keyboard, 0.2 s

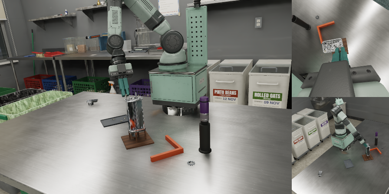R -110 268 947, 15 86 -49, -96 0 -29, 6. Camera 480, -3 29 96, 100 9 0

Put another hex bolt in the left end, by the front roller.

> f2 q1 j1 x6
